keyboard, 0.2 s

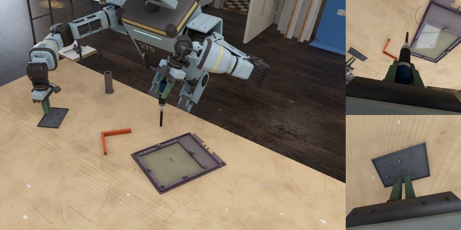R -543 948 1292, 2 100 0, -15 0 -99, 9. L -17 748 1159, -37 91 -20, 58 6 -81, 30. Base. Camera 989, 2 59 80, 100 -4 0

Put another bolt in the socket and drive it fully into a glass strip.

R> a1 f9 L> d28 f7 s17 k2 e4 l1 x30
